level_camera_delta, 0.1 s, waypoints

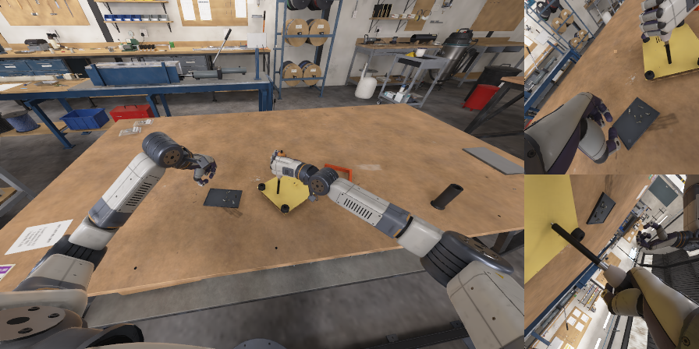R 59 406 560, -14 4 99, -98 11 -14, 0, tips 35 64 103, 20 38 68, 5 37 68, -9 33 64, -22 31 61. L -194 441 457, 0 100 0, -37 0 -93, 3, tips 17 -33 106, 18 -60 108, 6 -43 74, -10 -41 66, -21 -39 60. Base. Head 12 42. Camera 583, 0 67 74, 100 0 0

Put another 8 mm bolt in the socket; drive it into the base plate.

R501502497499500500500t499501499i500509490m500509490r499510488l499510485 L500500501t500500500i500499500m500500499r500500499l500500499 B500500500 E496500
